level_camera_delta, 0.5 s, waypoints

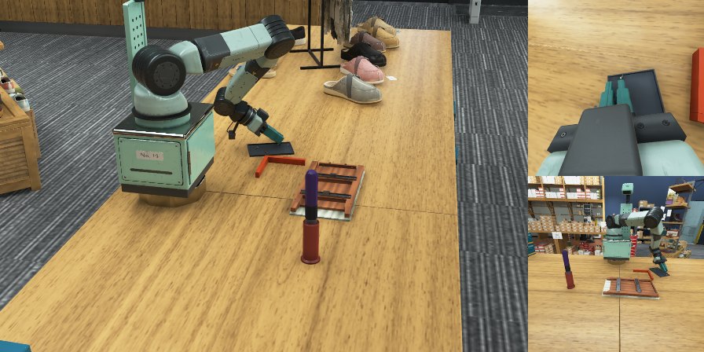R 38 871 2152, 77 63 11, 14 0 -99, 9. Camera 901, -1 43 90, 100 1 0

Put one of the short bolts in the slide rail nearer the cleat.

R499508500500500500501
